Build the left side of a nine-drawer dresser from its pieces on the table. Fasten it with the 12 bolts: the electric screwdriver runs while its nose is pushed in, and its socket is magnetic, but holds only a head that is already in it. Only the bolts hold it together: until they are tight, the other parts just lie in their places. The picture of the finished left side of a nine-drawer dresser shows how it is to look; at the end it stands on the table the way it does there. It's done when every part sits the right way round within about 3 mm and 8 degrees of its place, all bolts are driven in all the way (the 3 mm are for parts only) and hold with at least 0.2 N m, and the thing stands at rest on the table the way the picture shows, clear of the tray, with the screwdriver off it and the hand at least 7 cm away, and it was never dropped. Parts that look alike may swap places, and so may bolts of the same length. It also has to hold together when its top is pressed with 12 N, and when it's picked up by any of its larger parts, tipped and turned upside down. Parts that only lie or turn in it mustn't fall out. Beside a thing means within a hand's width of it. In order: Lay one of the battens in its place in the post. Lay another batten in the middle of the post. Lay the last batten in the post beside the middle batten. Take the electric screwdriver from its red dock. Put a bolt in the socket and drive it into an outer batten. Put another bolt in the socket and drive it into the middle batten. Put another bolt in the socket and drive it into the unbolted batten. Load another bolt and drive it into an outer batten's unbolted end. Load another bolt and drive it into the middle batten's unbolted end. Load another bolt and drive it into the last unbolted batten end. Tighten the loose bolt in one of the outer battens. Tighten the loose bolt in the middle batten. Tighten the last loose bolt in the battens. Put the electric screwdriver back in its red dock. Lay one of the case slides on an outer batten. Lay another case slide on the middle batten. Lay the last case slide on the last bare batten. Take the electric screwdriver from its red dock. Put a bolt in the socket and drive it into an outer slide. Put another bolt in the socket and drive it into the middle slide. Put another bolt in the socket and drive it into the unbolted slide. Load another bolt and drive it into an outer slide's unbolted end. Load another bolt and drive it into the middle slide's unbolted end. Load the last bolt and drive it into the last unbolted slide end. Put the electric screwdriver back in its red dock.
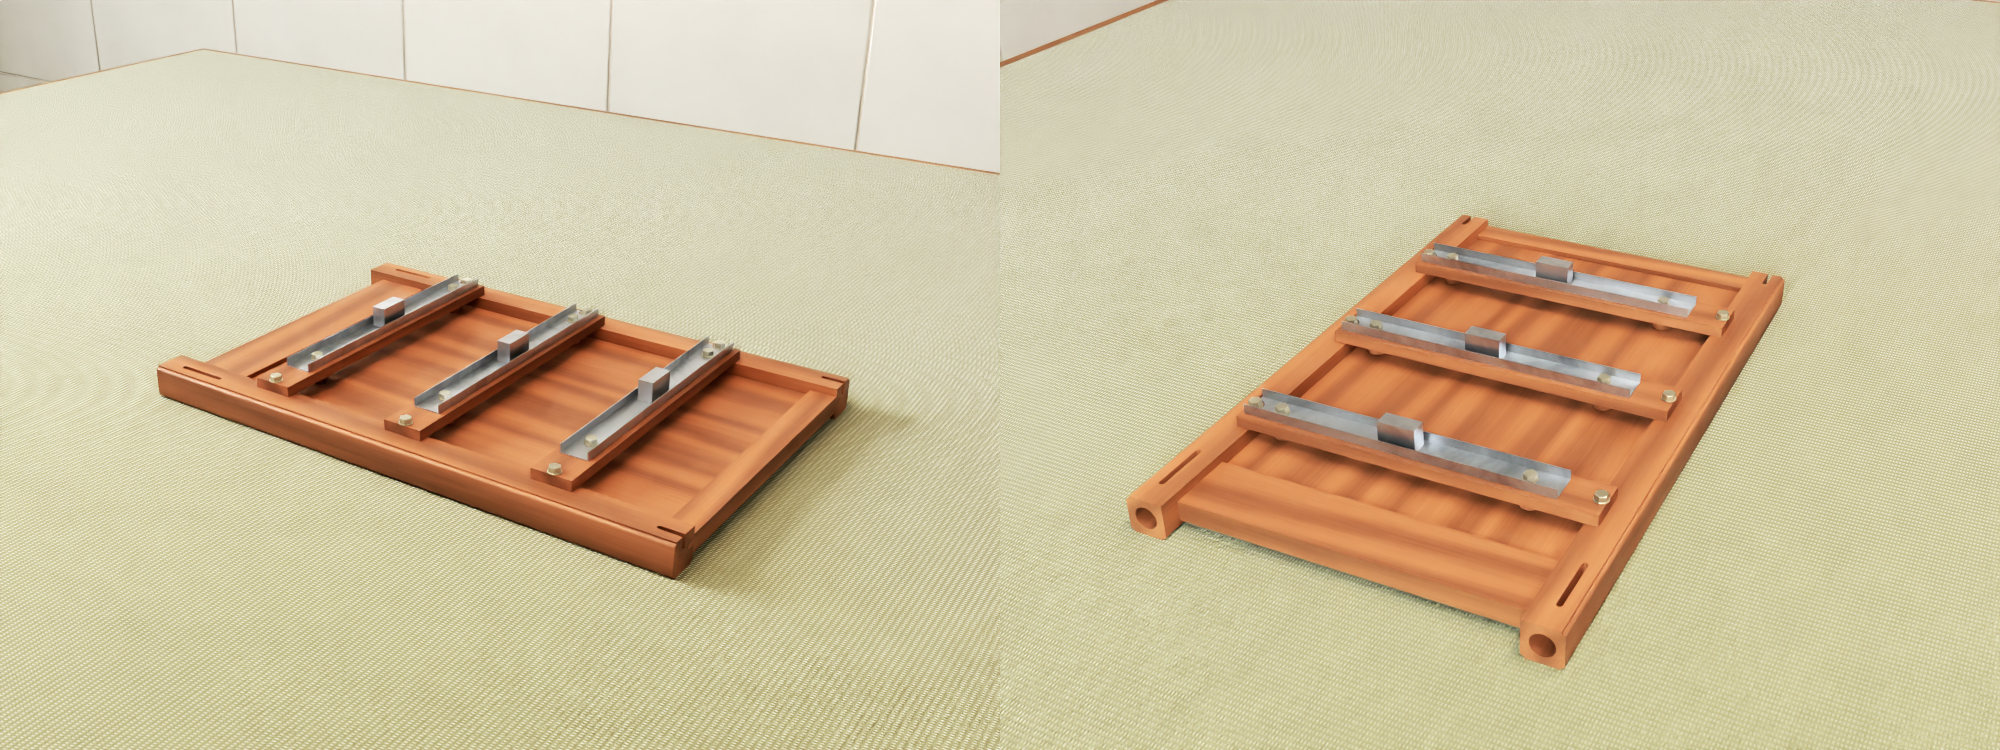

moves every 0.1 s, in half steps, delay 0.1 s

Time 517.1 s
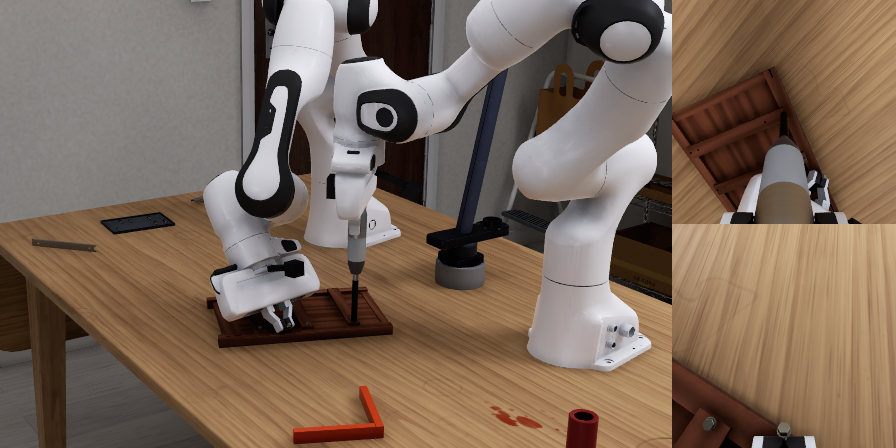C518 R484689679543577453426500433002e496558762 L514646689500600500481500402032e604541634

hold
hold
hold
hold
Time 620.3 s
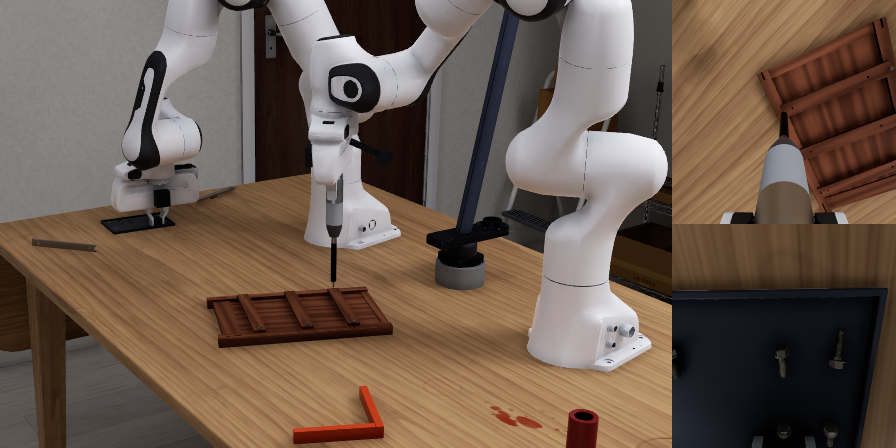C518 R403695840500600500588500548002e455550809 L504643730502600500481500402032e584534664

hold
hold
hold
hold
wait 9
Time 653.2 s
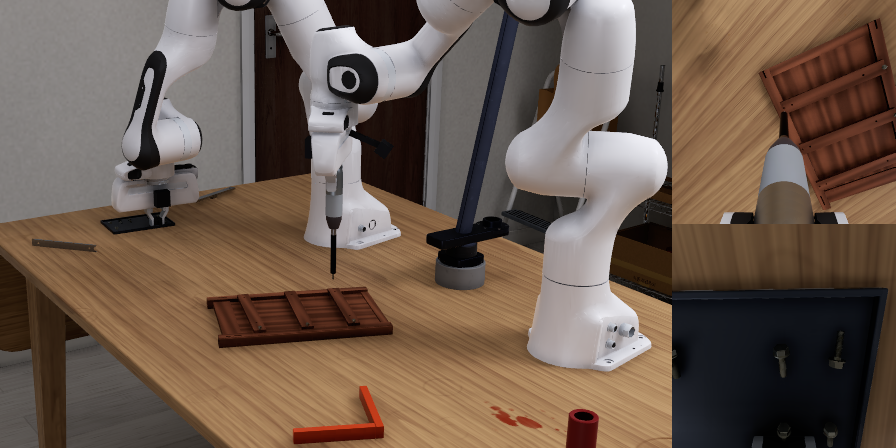C518 R403695840500600500588500548002e455550809 L504639730502600500481500402032e584535660

hold
hold
hold
hold
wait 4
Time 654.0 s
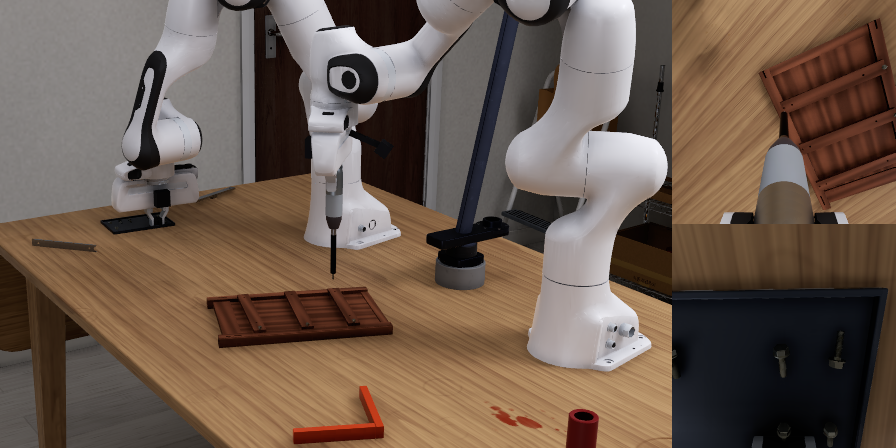C518 R403695840500600500588500548002e455550809 L504639730502600500481500402032e584535660

hold
hold
hold
hold
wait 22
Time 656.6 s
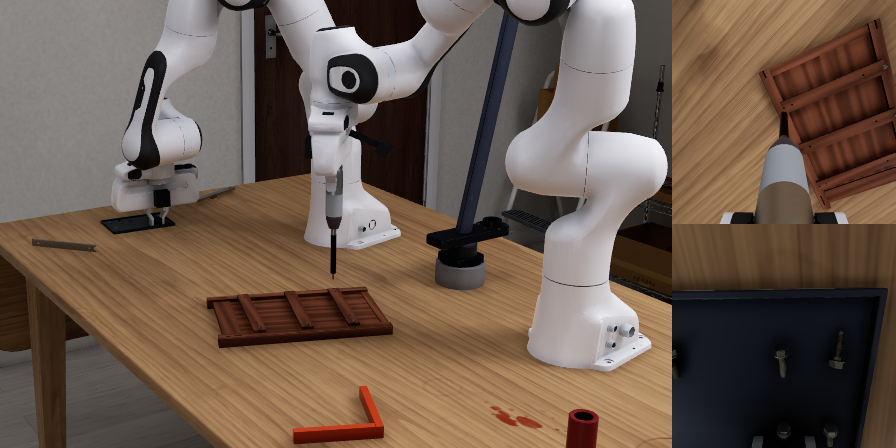C518 R403695840500600500588500548002e455550809 L504639730502600500481500402032e584535660

hold
R500498500 L500500500
R500494500 L500502500
R503486497500502500500 L502506501
R507480490498506499500 L502508501
R514472475497516497500 L502510501
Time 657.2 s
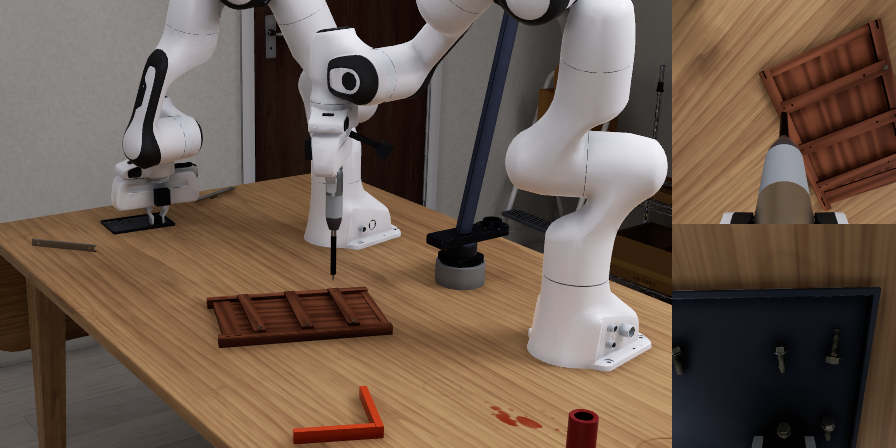C518 R403693840500600500588500547002e457548809 L504640730502600500481500402032e584535661

R520466462497526495500 L502510501
R531462447496536493500 L502508501
R540462437495546490500 L500506500
R540464429493552489500
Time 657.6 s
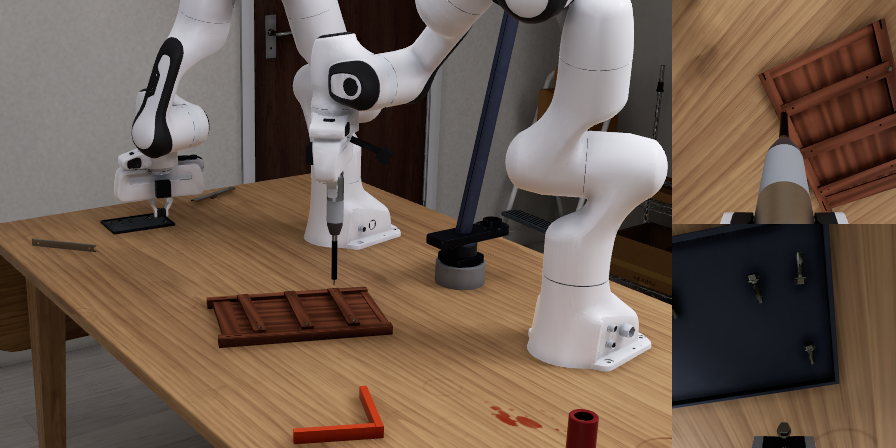C518 R408685831504600496597497525002e469541808 L505643730502600500481500402032e583535663

R539470424493554488500 L500502500
R538476422494556486500
R534478420494556484500
R533482418494556484500
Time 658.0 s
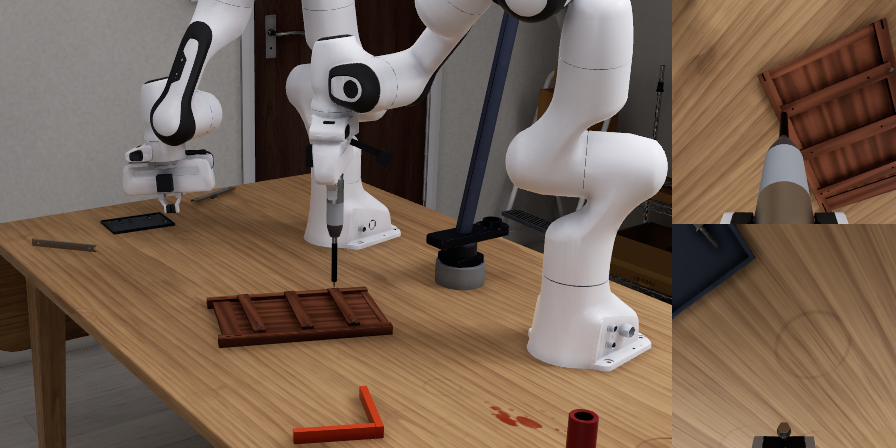C518 R417679814510599490598488484002e480536812 L505643730502600500481500402032e583535663

R532486415494556484500
R530492413497556482500
R529494409497556480500
R534498408498554479500
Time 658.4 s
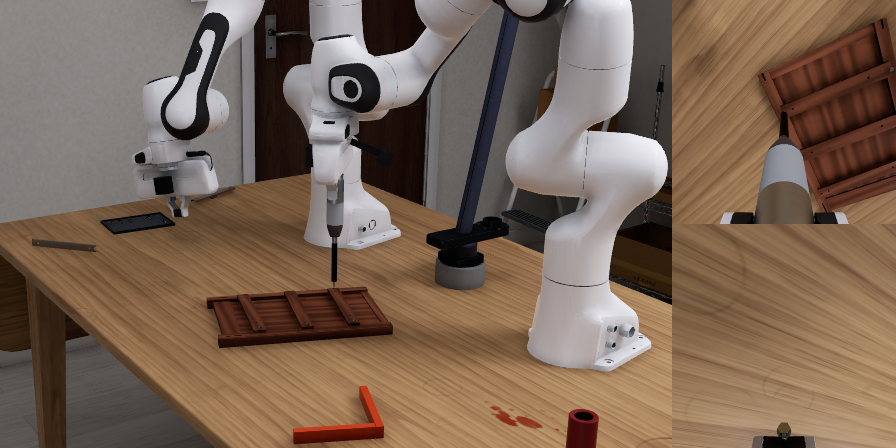C518 R424677796516597482580476445002e484534812 L505643730502600500481500402032e583535663

R538498409498554479500 L500498500
R543500413500554479500
R549500414501554477500
R556500419501552475500
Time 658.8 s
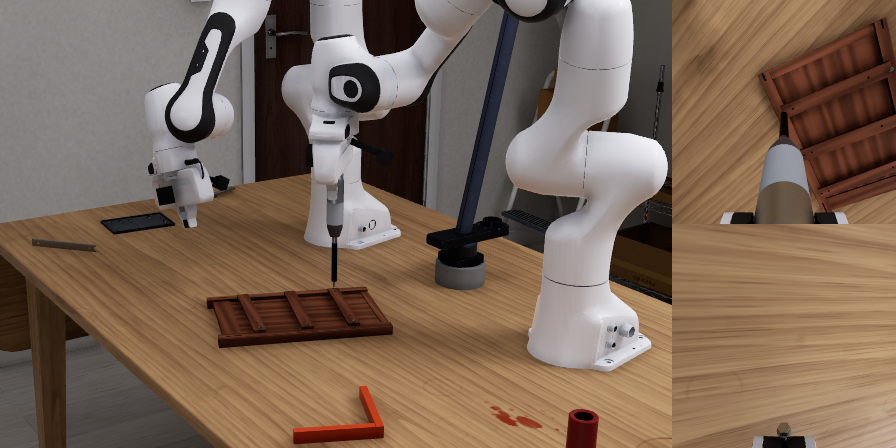C518 R432677777522594474547466418002e486534808 L505643730502600500481500402032e583535663

R559498422502552473500
R562498427504552474500
R565500430504552472500
R564504432504550472500
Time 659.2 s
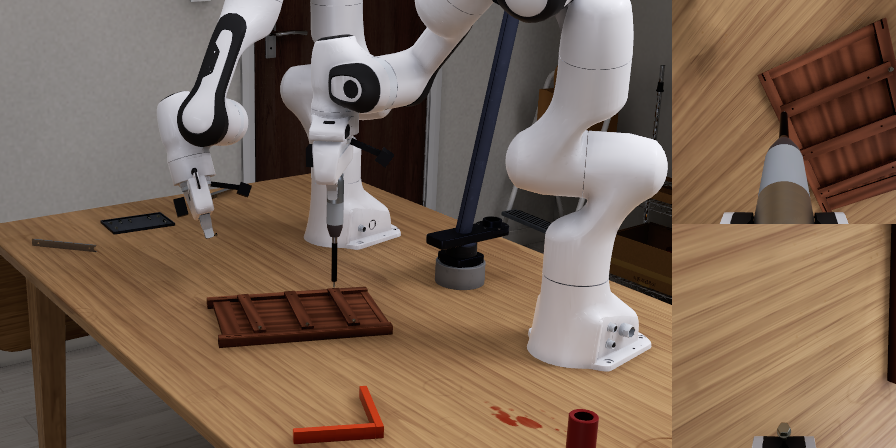C518 R445677761528590467504464407002e489534804 L505643730502600500481500402032e583535663

R564506433507550471500
R562508433507548469500
R559510430507548469500e515510456
R553510426508548467500
